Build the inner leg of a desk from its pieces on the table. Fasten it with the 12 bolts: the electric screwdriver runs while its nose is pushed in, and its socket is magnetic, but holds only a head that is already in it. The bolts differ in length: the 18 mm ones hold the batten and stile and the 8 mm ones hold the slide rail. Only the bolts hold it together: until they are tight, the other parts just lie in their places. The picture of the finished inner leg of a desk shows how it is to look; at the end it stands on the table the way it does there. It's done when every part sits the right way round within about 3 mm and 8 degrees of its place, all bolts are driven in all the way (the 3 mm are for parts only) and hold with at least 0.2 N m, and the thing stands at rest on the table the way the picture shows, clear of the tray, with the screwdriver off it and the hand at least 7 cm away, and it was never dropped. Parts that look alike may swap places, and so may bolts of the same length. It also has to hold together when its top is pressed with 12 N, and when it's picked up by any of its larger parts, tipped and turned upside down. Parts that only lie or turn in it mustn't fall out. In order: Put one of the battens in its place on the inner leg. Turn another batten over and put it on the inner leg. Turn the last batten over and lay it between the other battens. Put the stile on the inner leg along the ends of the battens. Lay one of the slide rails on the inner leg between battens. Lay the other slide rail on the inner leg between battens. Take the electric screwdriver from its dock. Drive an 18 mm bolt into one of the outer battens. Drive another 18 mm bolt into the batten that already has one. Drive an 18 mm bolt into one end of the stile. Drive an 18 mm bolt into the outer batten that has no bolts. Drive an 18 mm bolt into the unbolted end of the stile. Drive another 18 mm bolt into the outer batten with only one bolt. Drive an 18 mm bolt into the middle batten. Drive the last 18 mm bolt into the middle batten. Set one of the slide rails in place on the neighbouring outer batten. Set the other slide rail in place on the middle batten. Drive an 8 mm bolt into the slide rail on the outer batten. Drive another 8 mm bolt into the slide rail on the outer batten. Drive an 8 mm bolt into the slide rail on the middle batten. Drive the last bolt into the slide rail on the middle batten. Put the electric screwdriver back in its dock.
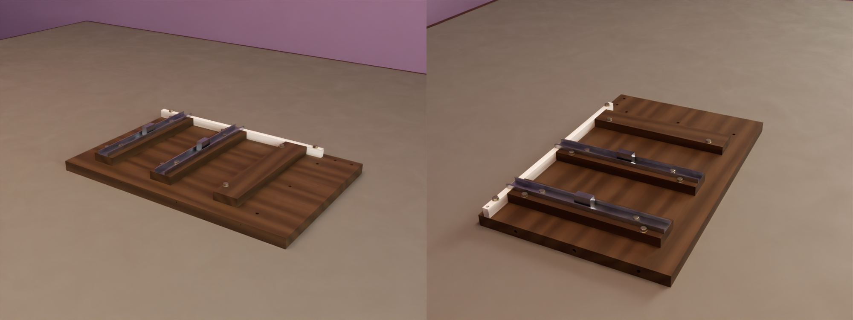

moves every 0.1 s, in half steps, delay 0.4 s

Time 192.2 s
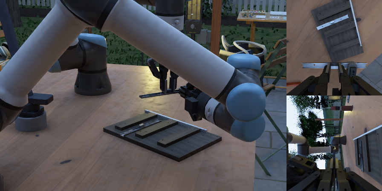C517 R532593560457500590500600500004 L521589557500600500590500544017

hold
hold
hold
hold
R500500500500500500523
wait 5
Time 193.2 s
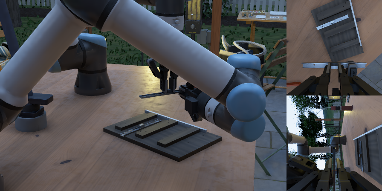C517 R532593560457500590500600500026 L521589557500600500590500544016

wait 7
R501500497
R502500495 L500498500
R507500486 L500492500
R514500472 L500486500
R521500456 L501484502500498500500
R524500440497500499500 L498494505500494500500
